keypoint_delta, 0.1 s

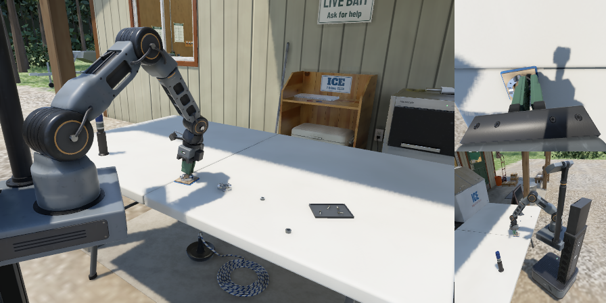R -148 440 1082, -20 98 10, 46 0 89, 7. Base. Camera 475, 0 32 95, 100 0 0

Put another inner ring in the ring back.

R500501499493500487507500514 B500500500
